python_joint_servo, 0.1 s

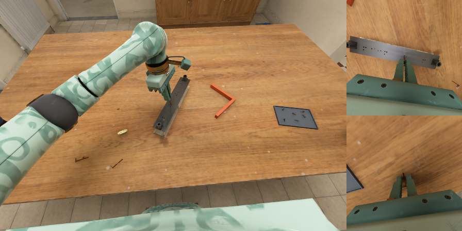R joints 70 82 -86 51 -97 78 -39, 357 -718 17, 0 0 -100, -29 -96 0, 13. L joints 74 6 -60 77 109 -124 -14, 525 -15 99, -9 -18 -98, -88 47 -1, 6. Torso joints 254. Base. Camera 171 -6 515, 54 -5 -84, -8 -100 0
right.servo_j([1.217, 1.429, -1.507, 0.890, -1.692, 1.365, -0.687])
right.gripper.move(0.013)
left.servo_j([1.284, 0.101, -1.056, 1.338, 1.898, -2.172, -0.242])
left.gripper.move(0.006)
torso.move(0.254)
base.move(0.000, 0.000, 0.000)

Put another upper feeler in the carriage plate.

right.servo_j([1.207, 1.423, -1.508, 0.883, -1.679, 1.353, -0.688])
left.servo_j([1.278, 0.103, -1.057, 1.342, 1.892, -2.168, -0.243])
left.gripper.move(0.000)
